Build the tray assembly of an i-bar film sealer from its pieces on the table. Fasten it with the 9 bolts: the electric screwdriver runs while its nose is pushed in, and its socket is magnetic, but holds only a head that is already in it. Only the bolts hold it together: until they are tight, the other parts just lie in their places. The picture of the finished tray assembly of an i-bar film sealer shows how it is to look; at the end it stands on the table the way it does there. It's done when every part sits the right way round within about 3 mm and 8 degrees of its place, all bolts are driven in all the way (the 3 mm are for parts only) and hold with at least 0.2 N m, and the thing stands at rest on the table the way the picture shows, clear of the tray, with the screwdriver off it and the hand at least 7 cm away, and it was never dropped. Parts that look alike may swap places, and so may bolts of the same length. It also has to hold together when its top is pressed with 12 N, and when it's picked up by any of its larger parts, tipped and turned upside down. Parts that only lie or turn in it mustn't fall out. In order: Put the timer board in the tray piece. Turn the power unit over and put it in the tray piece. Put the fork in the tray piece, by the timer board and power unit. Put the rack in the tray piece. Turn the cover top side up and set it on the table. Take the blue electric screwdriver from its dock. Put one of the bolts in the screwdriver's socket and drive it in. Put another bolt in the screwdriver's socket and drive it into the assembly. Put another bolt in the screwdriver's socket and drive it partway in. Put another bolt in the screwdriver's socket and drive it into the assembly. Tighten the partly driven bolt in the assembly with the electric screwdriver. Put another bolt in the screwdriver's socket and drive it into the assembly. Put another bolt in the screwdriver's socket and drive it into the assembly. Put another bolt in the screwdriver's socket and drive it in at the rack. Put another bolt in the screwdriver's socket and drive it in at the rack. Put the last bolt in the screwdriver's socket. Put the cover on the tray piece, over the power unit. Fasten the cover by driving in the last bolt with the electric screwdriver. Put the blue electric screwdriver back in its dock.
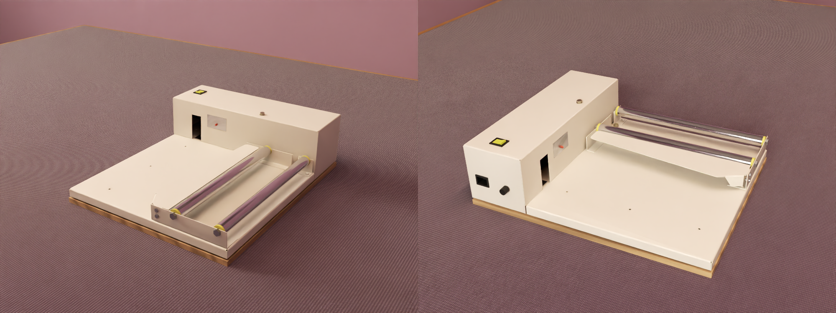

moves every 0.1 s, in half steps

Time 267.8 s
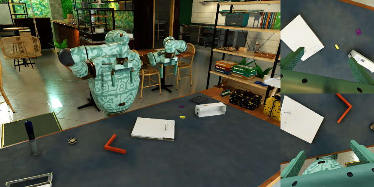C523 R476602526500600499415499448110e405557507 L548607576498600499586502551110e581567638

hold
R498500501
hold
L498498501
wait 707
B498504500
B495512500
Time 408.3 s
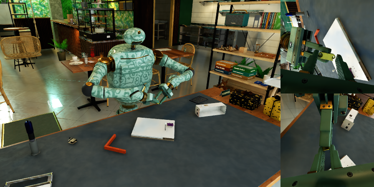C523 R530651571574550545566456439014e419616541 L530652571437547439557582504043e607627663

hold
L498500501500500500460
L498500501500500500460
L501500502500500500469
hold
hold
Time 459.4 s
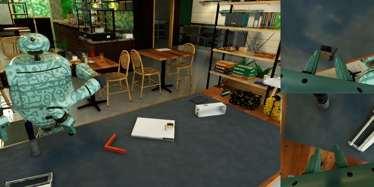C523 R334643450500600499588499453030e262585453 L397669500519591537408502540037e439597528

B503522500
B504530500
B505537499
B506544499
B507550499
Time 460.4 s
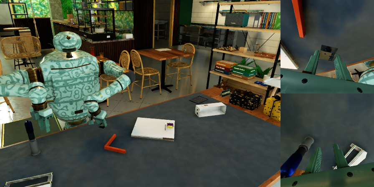C523 R380643470500600499588499452030e308585474 L443669520519591537409502541037e485597548

B510571499
B510571499
B509572499
B509569500
B509567500
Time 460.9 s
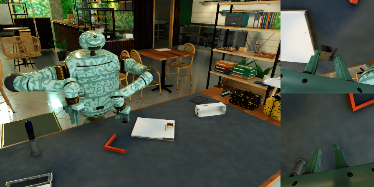C523 R415643486500600499588499452030e343585489 L478670536519591537409502541037e520597563

B509563499
B508558499
B507553499
B506547499
B505540500
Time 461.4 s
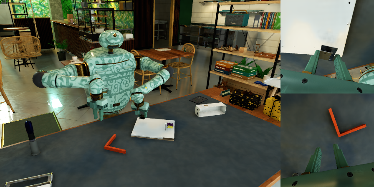C523 R443643498500600499588499452030e370585501 L506670547519591537409502541037e547597574

B505533500
L498498501 B504525499
B502517500
B501509500
hold
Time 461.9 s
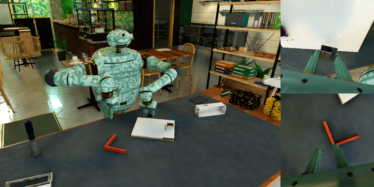C523 R454643503500600499588499452030e381585506 L517669552519591537409502541037e559597579

hold
hold
hold
hold
hold
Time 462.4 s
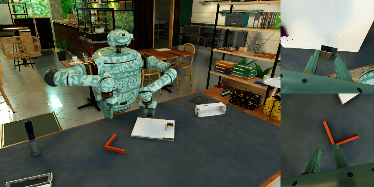C523 R453643503500600499588499452030e381585506 L517669552519591537409502541037e559597579

hold
hold
hold
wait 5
L504500500494500501500
L511500499487498502500
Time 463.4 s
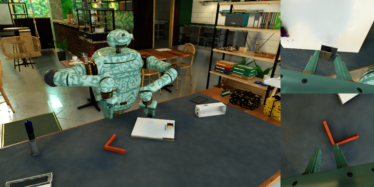C523 R453643502500600499588499452030e381585506 L517670552519592534409503541037e559597579

L521502499476496505500
L530504497465496506500
L539504493455496508500
L543504493452494510500
L545504492448494512500
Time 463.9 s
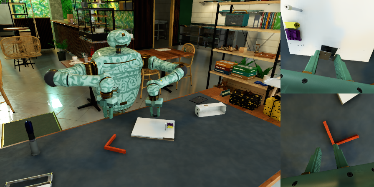C523 R453643502500600499588499452030e381585506 L527670550511599499407510534037e574602595

L544502490446494512500
L546500489445494515500
L547500491445492515500
L546498494447494514500
L546496494446494517500
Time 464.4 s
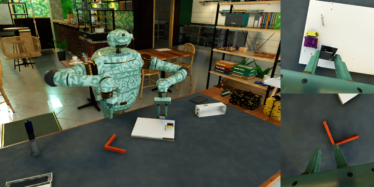C523 R453643502500600499588499452030e381585506 L538670547501590457404512524037e586613626

L546496494447496519500
L547496495447496519500
L543496497449496518500
L539500497453498518500
L532508498462500514500
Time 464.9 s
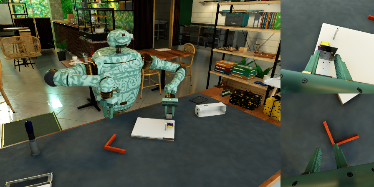C523 R453643502500600499588499452030e381585506 L550669546489558419401504516037e586616653

L524514500474500510500
L513516500486500507500
L504514500
hold
hold
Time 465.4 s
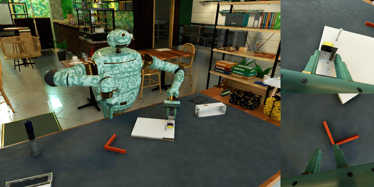C523 R453643502500600499588499452030e381585506 L553672546487550414401502516037e584619658

L500500500
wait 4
L500498500498500501500
hold
L498500501
hold
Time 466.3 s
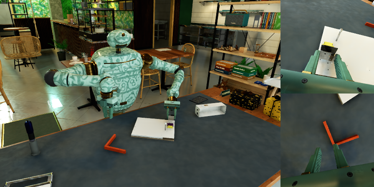C523 R453643502500600499588499452030e381585506 L553672546487549414401501516037e584620658

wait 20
L500500500
L500504500
L500510500
L500514500
L501516502
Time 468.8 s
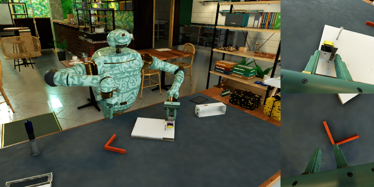C523 R453643502500600499588499452030e381585506 L553674545487549414401501516037e583621657

L501518502498500501500
L498518501
L500514500
L500506500
L500504500
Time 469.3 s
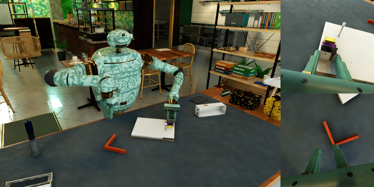C523 R453643502500600499588499452030e381585506 L553678545486549414401501516037e582624657

hold
hold
hold
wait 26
L500500500500498500514
L500500500500498500507
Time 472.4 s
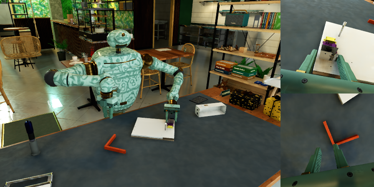C523 R453643502500600499588499452030e381585506 L553678545487549414401501516051e582624657

hold
L499496503
L501494506
L503488516
L505482529500502500505
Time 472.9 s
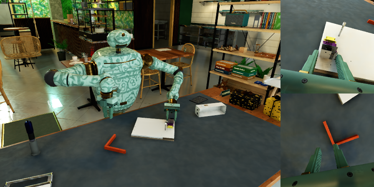C523 R453643502500600499588499452030e381585506 L553677547487549414401501515044e582623659

L506476539
L506476546
L507480539
L506486526
L502492514
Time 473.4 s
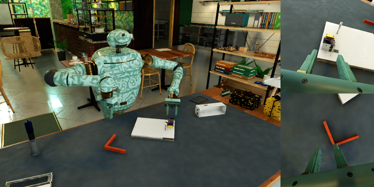C523 R453643502500600499588499452030e381585506 L555672557486549414401501516049e582615668

L500496504500500500505
hold
L498500501500500500497
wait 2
L500498500
hold
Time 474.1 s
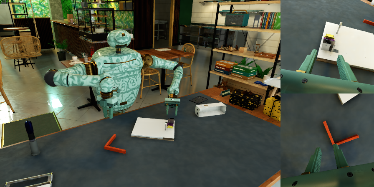C523 R453643502500600499588499452030e381585506 L555672557486549414401501516051e582614668

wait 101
L500498500
L498490501
L498482501
L500474500
L500472500
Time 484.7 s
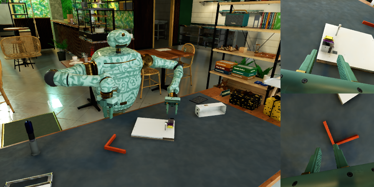C523 R453643502500600499588499452030e381585506 L555668557487549414401501516051e583612669

L500474500
L500478500
hold
hold
hold
L500498500
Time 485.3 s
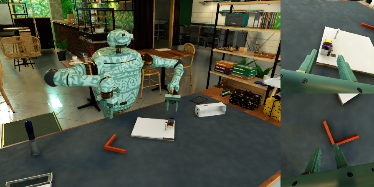C523 R453643502500600499588499452030e381585506 L555664557486549414401501516051e583609669

hold
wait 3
B500499500
B500493500
B500483500
B500472500
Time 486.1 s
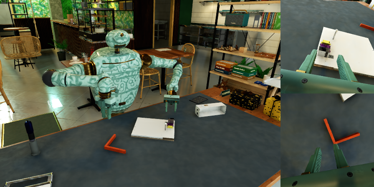C523 R450643500500600499588499452030e378585504 L551664555486549414401501516051e580609667

B500463500
B500455500
B500448500
B499443500
B499440500
